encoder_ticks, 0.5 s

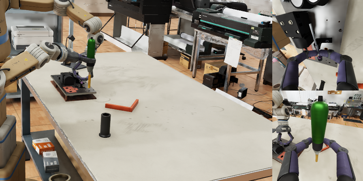R joints 37 34 -42 117 -28 -31 151, 498 -57 1014, 68 69 -26, 71 -71 -1, 27, tips 0 -22 145, 0 22 146. L joints 93 17 -125 56 -60 46 -27, 430 205 829, -30 -34 -89, 88 26 -39, 1, tips 0 11 130, 0 -7 130. Torso joints 485. Base. Camera 623 -1710 1457, 5 94 -33, 100 -3 8
2469,2436,1567,3385,1734,1690,3763,27,0,-22,145,0,22,146,3102,2246,631,2681,1370,2572,1746,1,0,11,130,0,-7,130,485,0,0,2048

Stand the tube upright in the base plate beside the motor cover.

2470,2437,1567,3385,1734,1690,3763,12,0,7,132,0,-17,125,3093,2248,634,2679,1378,2566,1744,0,0,0,120,0,2,127,485,0,0,2048
